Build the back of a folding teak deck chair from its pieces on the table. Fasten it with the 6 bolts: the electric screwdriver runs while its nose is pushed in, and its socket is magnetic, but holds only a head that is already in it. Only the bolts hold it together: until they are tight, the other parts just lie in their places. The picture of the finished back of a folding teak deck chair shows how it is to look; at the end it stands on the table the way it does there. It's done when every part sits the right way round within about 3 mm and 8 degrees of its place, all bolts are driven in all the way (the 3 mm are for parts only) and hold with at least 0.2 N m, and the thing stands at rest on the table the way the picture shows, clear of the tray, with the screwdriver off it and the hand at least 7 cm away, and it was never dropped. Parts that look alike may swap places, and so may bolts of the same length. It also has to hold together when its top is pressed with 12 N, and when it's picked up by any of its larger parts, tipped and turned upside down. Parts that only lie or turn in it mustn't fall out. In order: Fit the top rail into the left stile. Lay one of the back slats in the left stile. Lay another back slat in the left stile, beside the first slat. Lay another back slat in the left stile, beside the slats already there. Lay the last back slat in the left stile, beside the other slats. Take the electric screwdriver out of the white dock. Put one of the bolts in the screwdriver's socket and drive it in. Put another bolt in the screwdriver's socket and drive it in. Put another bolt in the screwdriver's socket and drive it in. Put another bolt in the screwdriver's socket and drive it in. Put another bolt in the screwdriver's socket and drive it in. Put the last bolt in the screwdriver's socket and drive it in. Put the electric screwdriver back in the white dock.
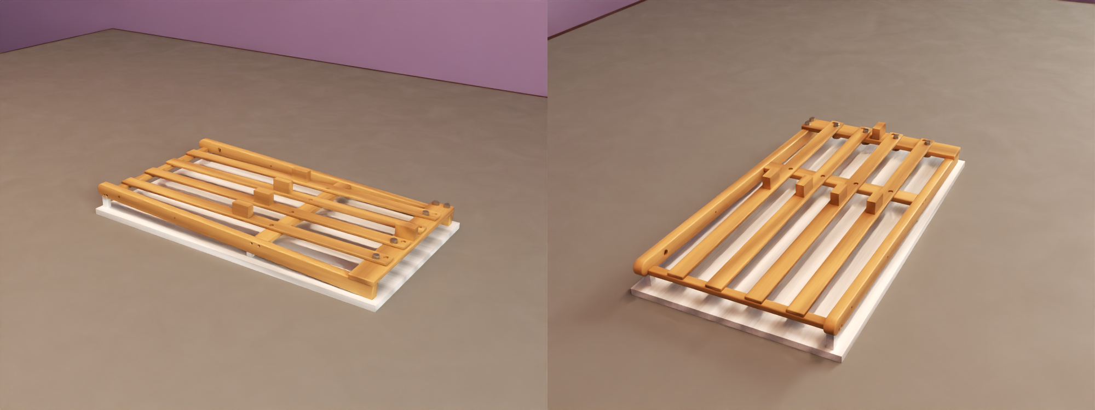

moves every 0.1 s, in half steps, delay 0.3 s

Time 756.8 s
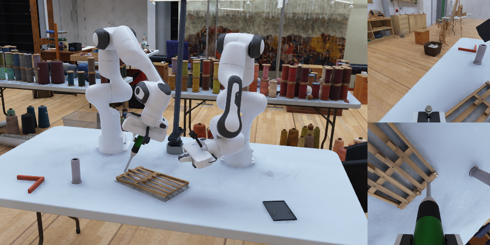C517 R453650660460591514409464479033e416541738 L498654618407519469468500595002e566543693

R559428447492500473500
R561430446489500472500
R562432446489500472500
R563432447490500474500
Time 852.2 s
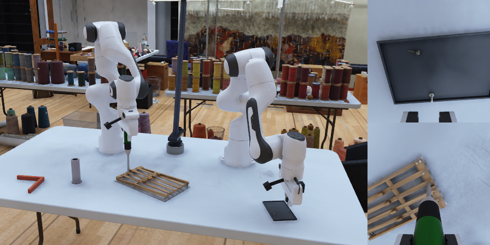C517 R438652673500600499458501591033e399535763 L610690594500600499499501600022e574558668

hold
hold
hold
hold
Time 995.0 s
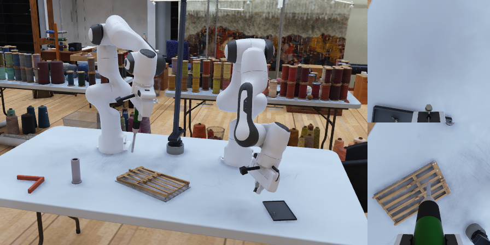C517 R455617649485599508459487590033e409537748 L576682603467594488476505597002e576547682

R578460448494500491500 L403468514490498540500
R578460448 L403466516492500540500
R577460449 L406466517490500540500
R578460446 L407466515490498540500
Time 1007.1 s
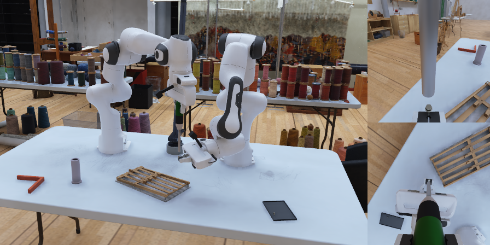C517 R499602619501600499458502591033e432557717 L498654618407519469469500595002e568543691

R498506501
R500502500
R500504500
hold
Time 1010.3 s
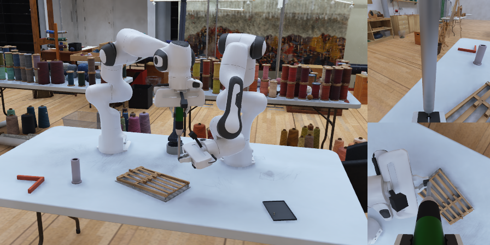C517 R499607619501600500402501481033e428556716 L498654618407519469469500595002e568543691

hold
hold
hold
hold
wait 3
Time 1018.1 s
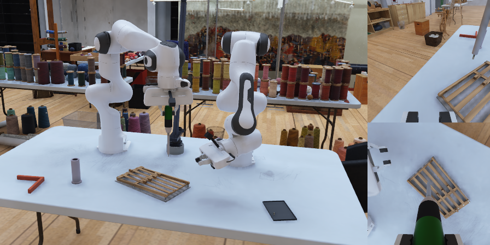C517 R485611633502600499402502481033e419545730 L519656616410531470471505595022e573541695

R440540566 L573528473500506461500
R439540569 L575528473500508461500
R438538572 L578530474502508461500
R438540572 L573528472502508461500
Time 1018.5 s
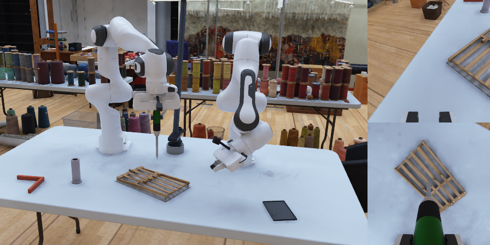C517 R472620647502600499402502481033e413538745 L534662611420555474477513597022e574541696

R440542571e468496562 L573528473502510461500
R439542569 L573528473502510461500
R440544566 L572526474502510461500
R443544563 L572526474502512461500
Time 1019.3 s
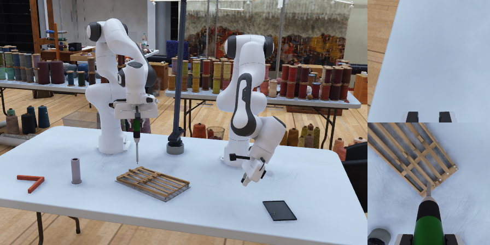C517 R447638675502600499402501482033e401536771 L566673600457589486501516599022e576544688

R499510503 L570526475507512463500
R500508500 L570530475508514465500
R502506499 L573536473507512469500
R500506500 L571540472504508477500
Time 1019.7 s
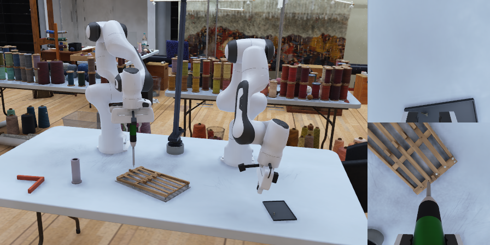C517 R443644680501600500402501482033e400536775 L581679595480598493513510599022e576548681

L550540478503504486500
L523538489
L505526496
L500512500
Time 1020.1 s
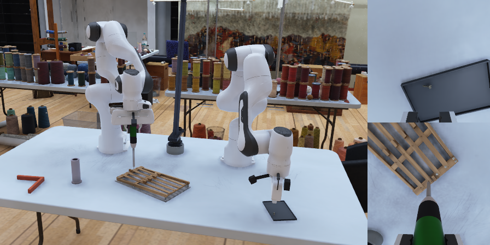C517 R444646680501600500402501482033e400536773 L596686590499600499522501598022e574554673

hold
hold
hold
hold
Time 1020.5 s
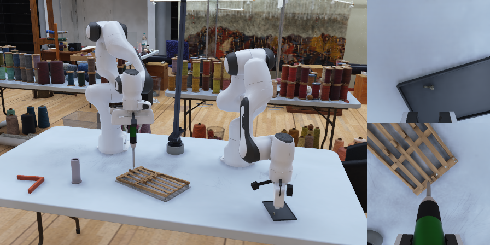C517 R444646680501600500402501482033e400536773 L597690589500600499522500598022e574558668

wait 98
R500500500 L500504500
R500502500 L500508500
R500504500 L500516500
R500504500 L500520500500502500500
L501526502
R500502500 L502528499
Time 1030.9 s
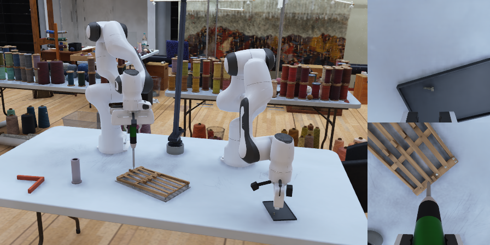C517 R444646680501600500402501482033e400536773 L597691589500600499522500598022e574558668

R500502500 L500528500
R500504500 L500524500
R500502500 L500514500
R500502500 L498510501
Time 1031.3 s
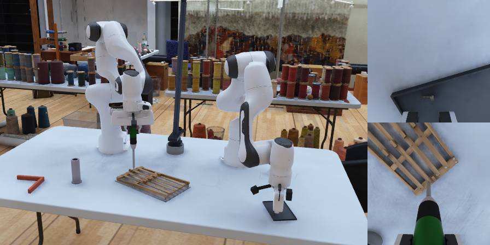C517 R444647680501600500402501482033e401536772 L597696589500600500523500597022e574561665

R500502500 L498506501
hold
hold
L500500500500500500491
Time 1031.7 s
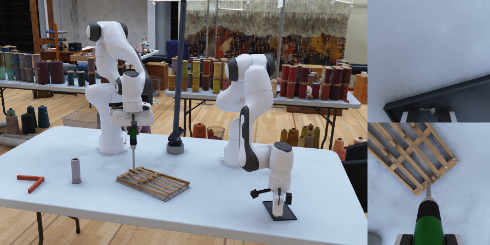C517 R444648680501600500402501482033e401536772 L597700589500600499523500597022e574563663

hold
hold
hold
hold
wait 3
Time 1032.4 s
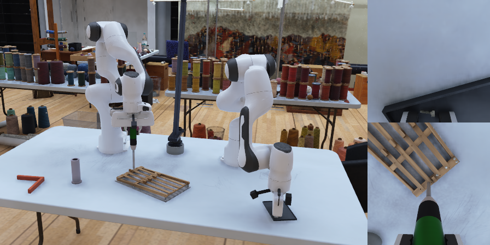C517 R444648680501600500402501482033e401536771 L597700589500600500523500597022e574564663

hold
L500500500498500501497
hold
L500500500500500500500
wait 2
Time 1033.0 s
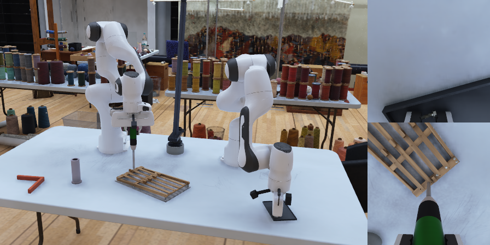C517 R444648680501600500402501482033e401536771 L597700589500600499523501597015e575564663

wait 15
L503496501
R500502500 L506488500
R500506500 L513486499
R500506500 L518498502
R500506500 L519510503
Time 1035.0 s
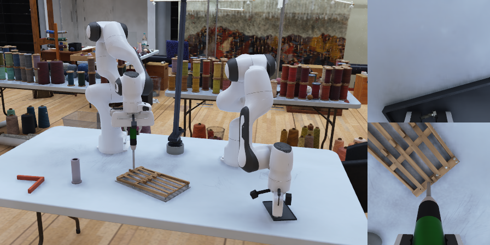C517 R444648680501600500402501482033e401536771 L597700590500600499523501597015e575563663

R500508500 L510512503
R500510500 L502506499
R500510500
L502502499
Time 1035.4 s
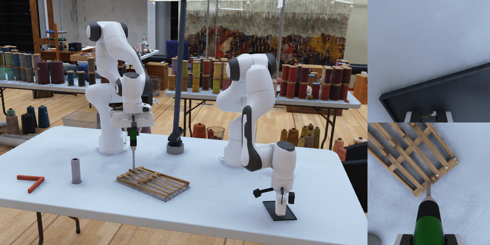C517 R444650680501600500402501482033e401536770 L601699590500600499523501597015e576563663

R498508501
hold
hold
hold
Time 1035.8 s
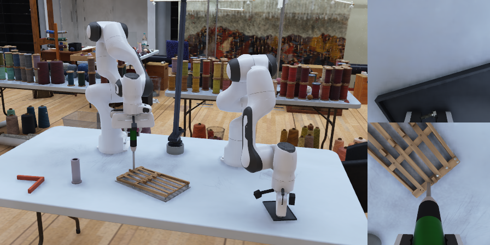C517 R444650680501600500402501482033e402536770 L601700590500600499523501597015e576564663

hold
R499508503
hold
hold
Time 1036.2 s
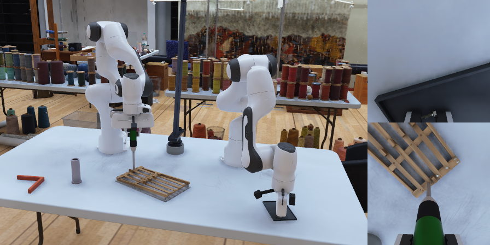C517 R444650680501600500402501482033e402536770 L601700590500600499523501597015e576564663

hold
hold
R500508500
hold
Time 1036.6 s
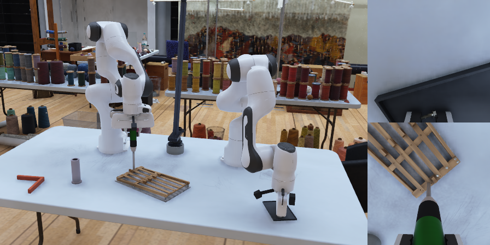C517 R444650680501600500402501482033e401536770 L601700590500600499523501597015e576564663

hold
R499508503
hold
hold
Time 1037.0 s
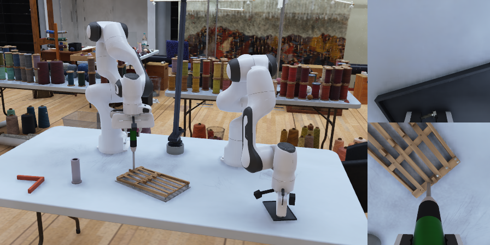C517 R444651680501600500402501482033e402536769 L601700590500600499523501597015e576564663

hold
hold
hold
R500508500
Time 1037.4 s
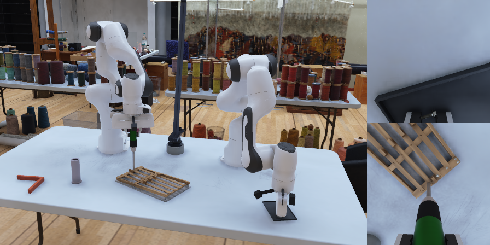C517 R444651680501600500402501482033e402536770 L601700590500600499523501597015e576564663

hold
hold
R498508501
hold
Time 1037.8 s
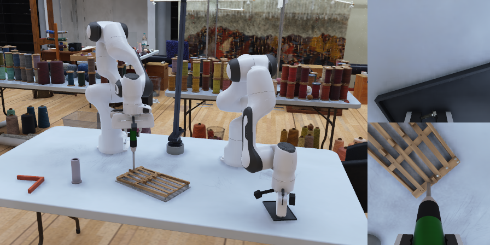C517 R444651680501600500402501482033e402536770 L601700590500600499523501597015e576564663

hold
hold
hold
hold
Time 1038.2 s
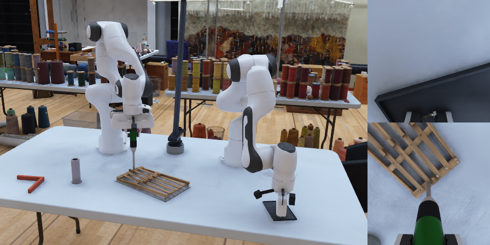C517 R444651680501600500402501482033e402536769 L601700590500600499523501597015e576564663

R499508503
hold
hold
R500508500
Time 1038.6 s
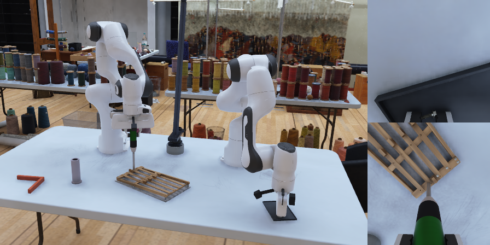C517 R444651680501600500402501482033e402536769 L601700590500600499523501597015e576564663

hold
hold
hold
hold
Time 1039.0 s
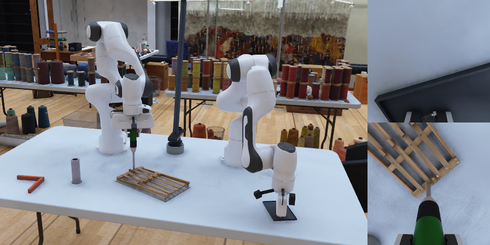C517 R444651680501600500402501482033e402536769 L601700590500600499523501597015e576564663

hold
hold
hold
R500508500
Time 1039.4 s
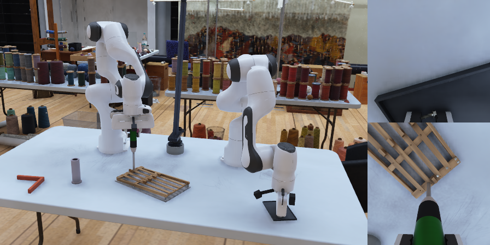C517 R444651680501600500402501482033e402536769 L601700590500600499523501597015e576564663

hold
hold
hold
hold
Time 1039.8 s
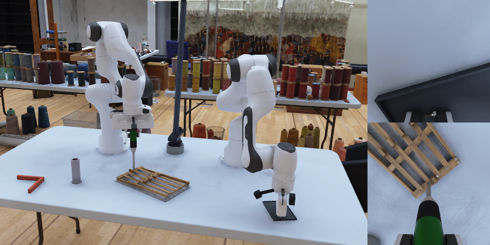C517 R444651680501600500402501482033e402536769 L601700590500600499523501597015e576564663

hold
hold
hold
hold
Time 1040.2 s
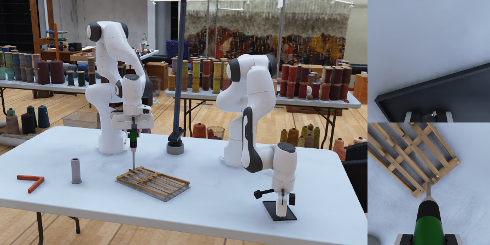C517 R444651680501600500402501482033e402536769 L601700590500600499523501597015e576564663

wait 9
L500500500500500500507
hold
hold
hold
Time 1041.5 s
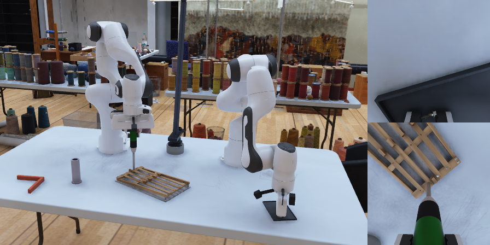C517 R444651680501600500402501482033e402536769 L601700590500600499523501597015e576564663

hold
L500496500
L500494500
L500490500
L500488500
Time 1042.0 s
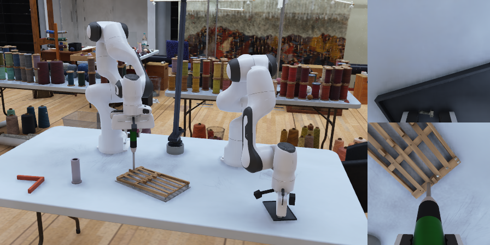C517 R444651680501600500402501482033e402536769 L601700590500600499523501597022e576564663

L500484500
L500484500
L499486498
L499488498500508500500
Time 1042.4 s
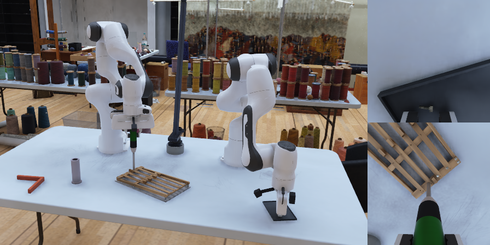C517 R444651680501600500402501482033e402536769 L601698590500600499523501597022e576563664

L499490498500520500500
L500492500500530500500
L500494500500536500500
L500496500500538500500
